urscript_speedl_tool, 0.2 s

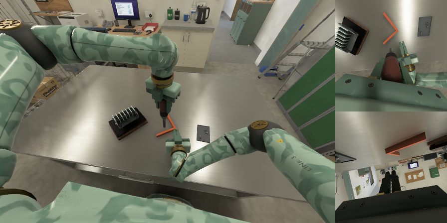R 45 531 301, -1 36 93, -100 -1 -1, 5. L -16 334 301, 0 100 0, 87 1 -50, 37. Base. Head 10 50. Camera 626, 0 77 64, 100 0 0

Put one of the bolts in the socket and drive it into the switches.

speedl(in_tool([-0.034, 0.132, -0.027, -0.69, -0.79, -0.18]), a=5) # right
rq_move(240) # right
speedl(in_tool([0.000, 0.000, 0.000, 0.00, 0.00, 0.00]), a=5) # left
rq_move(192) # left
set_base([0.000, 0.000, 0.00])
set_head([0.00, 0.00])
